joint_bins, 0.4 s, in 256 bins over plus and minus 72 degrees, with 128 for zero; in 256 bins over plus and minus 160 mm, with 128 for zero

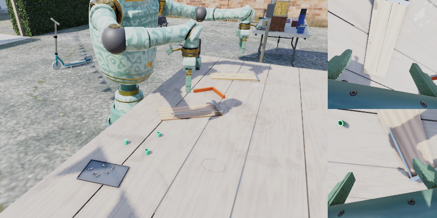R joints 85 49 -83 108 117 -110 74, 466 -230 195, 0 0 -100, -34 94 0, 110. L joints 75 51 -59 64 112 -118 65, 560 458 194, 0 0 -100, 31 -95 0, 110. Torso joints 329. Base. Camera 778 -1099 577, -39 79 -48, 90 44 0

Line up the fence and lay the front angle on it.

128 128 128 128 128 128 128 255 122 128 129 128 122 137 123 255 128 128 128 128
